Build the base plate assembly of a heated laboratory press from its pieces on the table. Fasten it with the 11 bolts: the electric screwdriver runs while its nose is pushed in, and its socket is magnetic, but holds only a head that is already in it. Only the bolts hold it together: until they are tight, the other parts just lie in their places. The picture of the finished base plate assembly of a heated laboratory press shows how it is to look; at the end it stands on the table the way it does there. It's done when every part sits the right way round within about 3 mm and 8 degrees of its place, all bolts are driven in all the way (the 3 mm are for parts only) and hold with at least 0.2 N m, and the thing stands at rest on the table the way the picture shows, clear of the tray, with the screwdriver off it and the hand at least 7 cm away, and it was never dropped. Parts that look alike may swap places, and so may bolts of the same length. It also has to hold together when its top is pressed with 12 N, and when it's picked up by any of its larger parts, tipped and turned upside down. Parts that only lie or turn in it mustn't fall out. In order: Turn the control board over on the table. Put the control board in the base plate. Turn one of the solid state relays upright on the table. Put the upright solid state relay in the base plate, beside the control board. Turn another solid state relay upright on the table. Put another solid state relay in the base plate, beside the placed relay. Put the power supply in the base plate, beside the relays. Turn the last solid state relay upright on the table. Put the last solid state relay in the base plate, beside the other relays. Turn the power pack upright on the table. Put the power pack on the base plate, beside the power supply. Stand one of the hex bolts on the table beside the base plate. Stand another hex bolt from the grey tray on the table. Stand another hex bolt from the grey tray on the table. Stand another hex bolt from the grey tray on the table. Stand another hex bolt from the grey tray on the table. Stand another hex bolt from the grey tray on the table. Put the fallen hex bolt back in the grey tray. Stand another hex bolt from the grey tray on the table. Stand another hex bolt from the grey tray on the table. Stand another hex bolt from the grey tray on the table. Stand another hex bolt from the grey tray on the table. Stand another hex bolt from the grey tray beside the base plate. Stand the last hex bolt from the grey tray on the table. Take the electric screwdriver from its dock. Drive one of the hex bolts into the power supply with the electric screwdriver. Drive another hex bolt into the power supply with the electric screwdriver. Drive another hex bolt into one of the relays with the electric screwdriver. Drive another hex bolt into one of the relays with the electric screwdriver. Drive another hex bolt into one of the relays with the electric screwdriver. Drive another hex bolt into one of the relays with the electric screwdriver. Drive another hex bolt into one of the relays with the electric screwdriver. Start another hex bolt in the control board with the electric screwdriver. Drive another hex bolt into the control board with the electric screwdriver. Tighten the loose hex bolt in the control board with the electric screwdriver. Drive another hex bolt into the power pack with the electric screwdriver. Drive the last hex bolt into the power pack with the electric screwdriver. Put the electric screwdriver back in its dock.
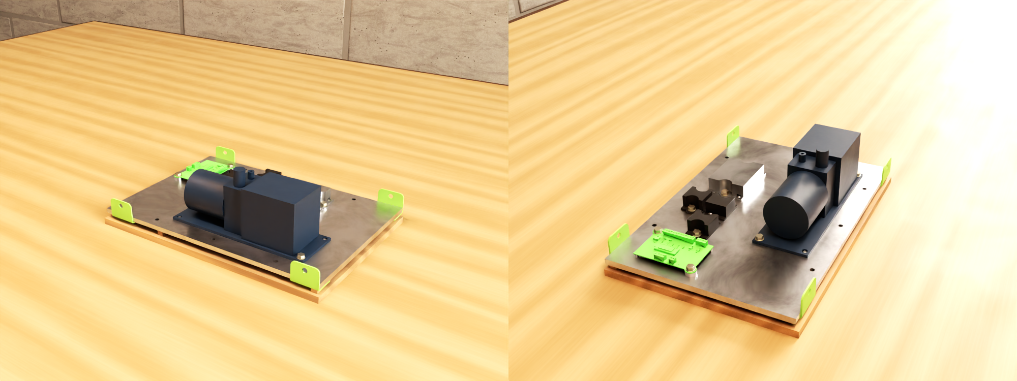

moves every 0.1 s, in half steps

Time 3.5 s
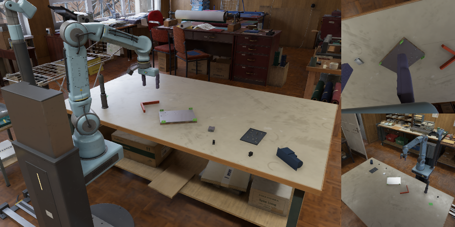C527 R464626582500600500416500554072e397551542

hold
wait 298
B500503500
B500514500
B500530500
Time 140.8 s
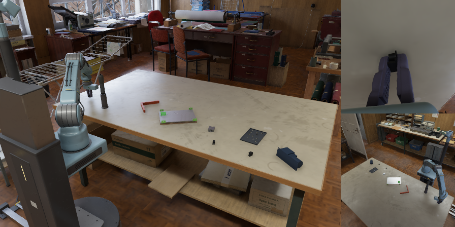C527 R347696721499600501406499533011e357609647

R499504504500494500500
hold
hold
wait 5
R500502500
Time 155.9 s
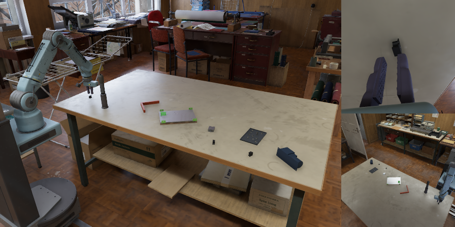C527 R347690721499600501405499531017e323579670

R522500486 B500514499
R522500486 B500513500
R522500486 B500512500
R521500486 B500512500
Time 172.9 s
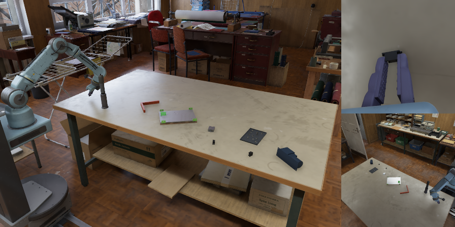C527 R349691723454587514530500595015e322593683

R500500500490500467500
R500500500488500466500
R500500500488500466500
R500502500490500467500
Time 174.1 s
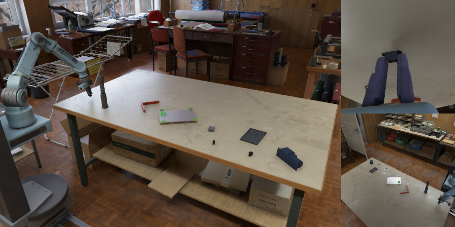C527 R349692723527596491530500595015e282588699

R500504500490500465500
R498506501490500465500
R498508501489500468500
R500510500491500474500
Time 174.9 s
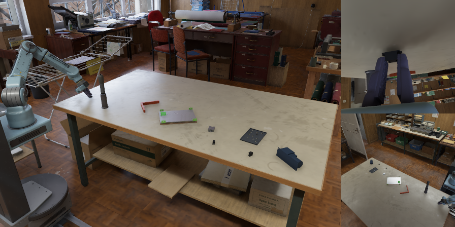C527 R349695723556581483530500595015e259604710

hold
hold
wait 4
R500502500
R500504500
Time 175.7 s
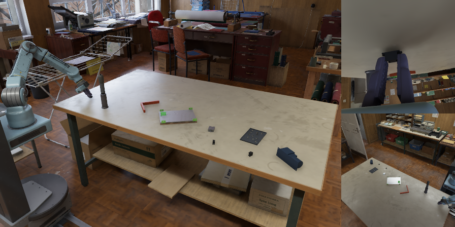C527 R349695723556581482530500595015e259605711

R500506500
R500508500
R498508501
R498506501
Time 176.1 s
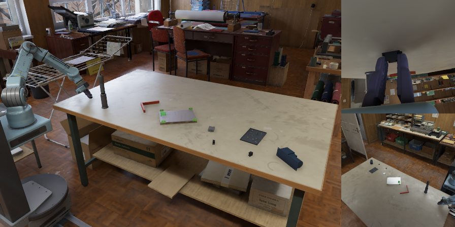C527 R349696723556581482530500595015e259606711

R500500500
hold
hold
hold
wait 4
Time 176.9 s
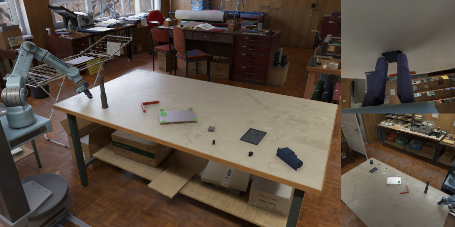C527 R349696723556581482530500595015e259605711

R500500500500500500514
R500500500500500500507
hold
R498500501
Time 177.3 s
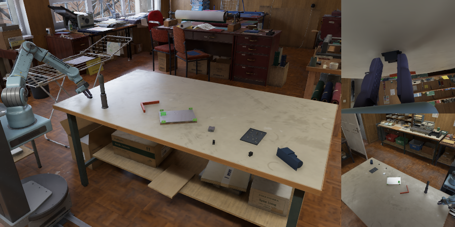C527 R349696723556581482530500595023e259605711

R497498503
R495486504
R493472505
R492468503
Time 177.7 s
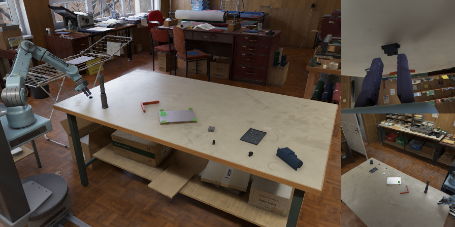C527 R348692723556581482530500595022e257604710

R496470501
R500480500
hold
hold
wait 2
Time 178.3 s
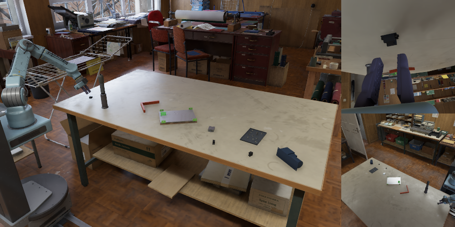C527 R347689724556581482530500595022e256601708

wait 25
R500500500500502500500
R502498499501506502500
R502496499501510504500
R501496497503518508500
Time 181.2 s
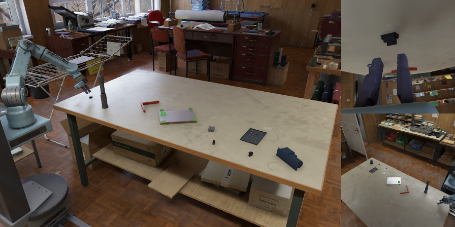C527 R348689723554582481534500594022e257601708

R501496496503526509500
R502496495504530511500
R502498495507532513504
R502498495508534510500
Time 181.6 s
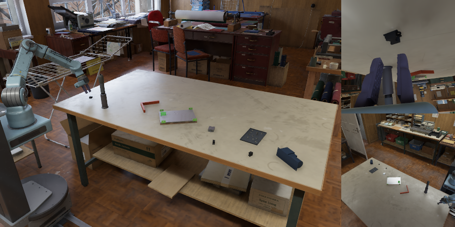C527 R348688722542587473554500584023e262602709

R503500497508534510500
R503500497508532510500
R502500495510532509500
R501500496510532509500
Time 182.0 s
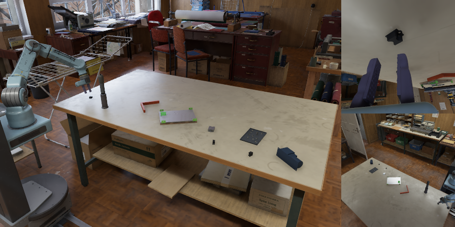C527 R348688722528591470573500568026e267602710

R501500497510534509500
R504500499512534509503
R504500499512532509500
R503500497511532507496
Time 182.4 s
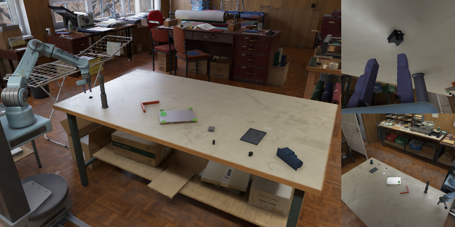C527 R349688721515595472588500547030e273602709

R501500497512532504500
R502500499512534504500
R504502499512532504500
R504502499514532503500
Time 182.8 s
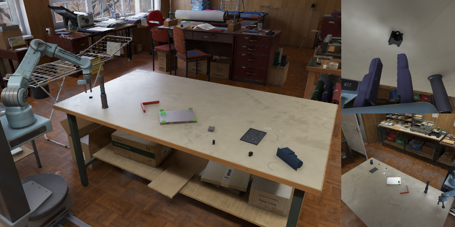C527 R349688721505597478597500524024e277602709

R504500499514532503500
R504500499513532502500
R504502499513532500500
R504502499513532500500
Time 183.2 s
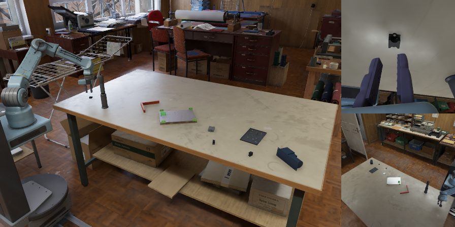C527 R350688721500599487600500502024e279601708

R506502500513532500500
R506502500513532500500
R504504501512528498500
R502504499509522497500
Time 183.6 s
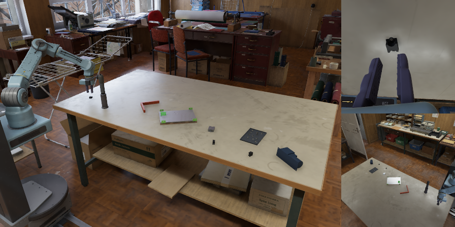C527 R351689721499600498597500475024e280601708

R502502499506514498500
hold
hold
hold
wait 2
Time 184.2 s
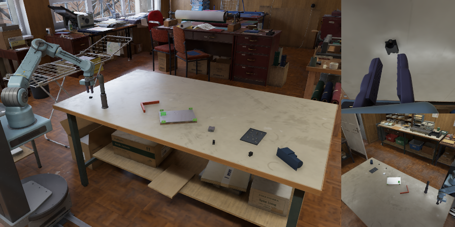C527 R352689721500600500595500469024e280601708

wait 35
R500506500
R499512498
R499520496
R499526496
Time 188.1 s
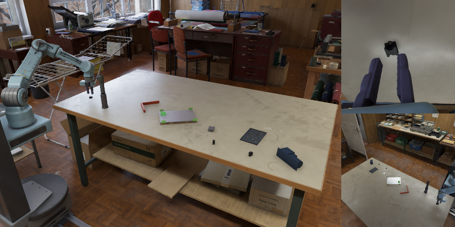C527 R351691720500600500595500469024e280602709

R499528498500498500500
R499526498
R499518498
R500512500
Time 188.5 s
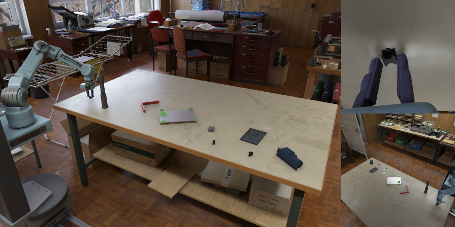C527 R351697720500600500595500470024e281605710

hold
hold
R500500500
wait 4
R500500500500500500503
R498500501500500500503
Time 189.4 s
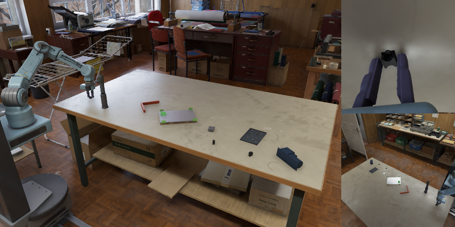C527 R351697720500600500595500470026e281605710

R498500501500500500493
R496500501
R498500501500500500484
hold
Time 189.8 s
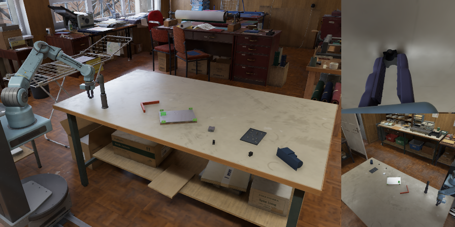C527 R351697720500600500595500470018e281605710

hold
hold
hold
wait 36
R499496498
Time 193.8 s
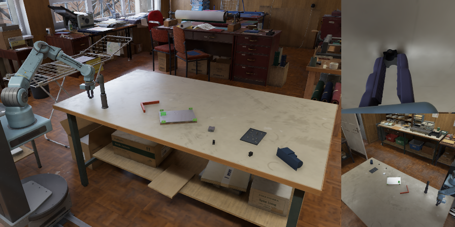C527 R351697720500600500595500470018e281605710

R499492498
R502484487500492500500
R503476471500484500500e502476487
R503474454500478500500
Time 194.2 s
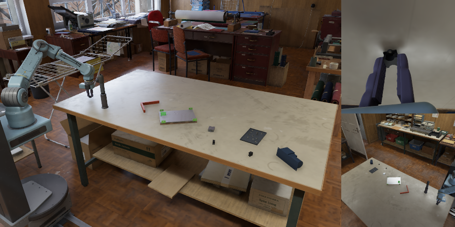C527 R351694717500600500597500476018e281602709

R504478441498472501500
R507482432498468501500
R507482430500466500500
R506484434500466500500
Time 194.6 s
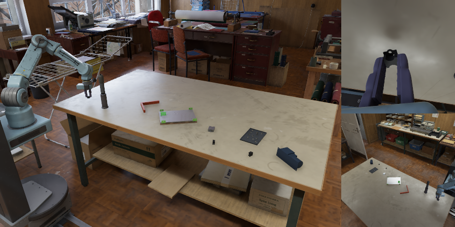C527 R352689703500600500600500500018e285592701

R509484435500466500500
R510484439498466501500
R511484441498466501500
R511486443500466500500
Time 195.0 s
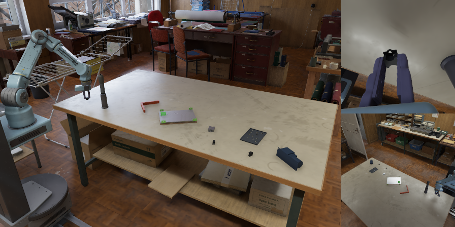C527 R354686689500600500596500526018e291583692

R513486442500466500500
R517484447500466500500
R519484451500468500500
R519484453500468500500
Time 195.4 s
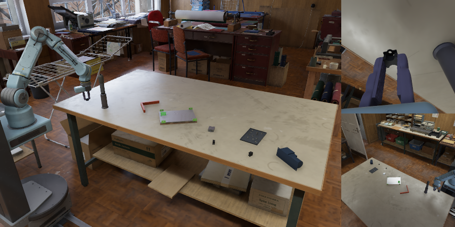C527 R358683677500600500586500551018e297577682

R521486457498466501500
R523486458498466501500
R526486459500466500500
R527486463500466500500
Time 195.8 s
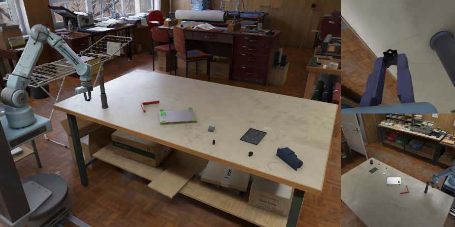C527 R363679667500600500570500571018e303573674

R528486466500466500500
R530484470500466500500
R532486471500466500500
R532488476500466500500
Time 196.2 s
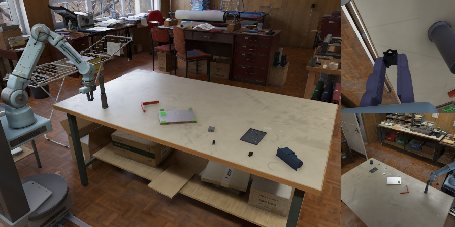C527 R369676660500600500549500587018e308571667

R534486477500466500500
R535486479499466498500
R538486480499466498500
R538486482500466500500
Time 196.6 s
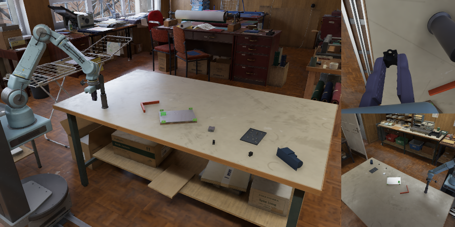C527 R377673656500600500525500597018e313571662

R541486483500466500500
R539488484500468500500
R536488487500470500500
R528490490500476500500
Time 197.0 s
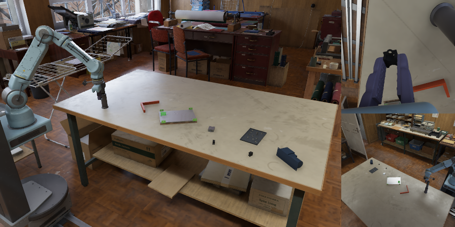C527 R385670652500600500500500600018e319572657

R521494493500484500500
R511498496500490500500
R504500499
hold
